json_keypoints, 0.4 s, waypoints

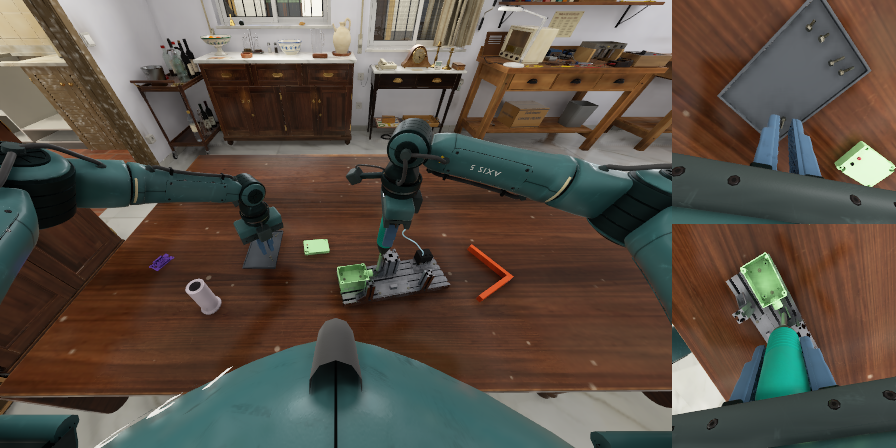R 447 -114 189, 0 1 -100, 100 -9 0, 36. L 523 201 44, 0 1 -100, 57 -82 -1, 12. Base. Head 0 45. Camera 111 0 557, 71 0 -71, 0 -100 0
{"right": {"points": [446.7, -115.2, 309.4, 419.1, -111.5, 189.4, 474.9, -116.7, 189.4]}, "left": {"points": [523.5, 200.1, 163.5, 532.3, 188.0, 43.4, 514.0, 214.1, 43.6]}, "base": [0.0, 0.0, 0.000], "head": [-0.001, 0.787]}

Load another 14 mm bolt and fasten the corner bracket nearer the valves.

{"right": {"points": [447.1, -115.1, 307.4, 436.8, -113.3, 187.4, 457.1, -114.9, 187.4]}, "left": {"points": [522.4, 201.3, 164.1, 531.8, 188.2, 44.1, 513.6, 214.3, 44.0]}}
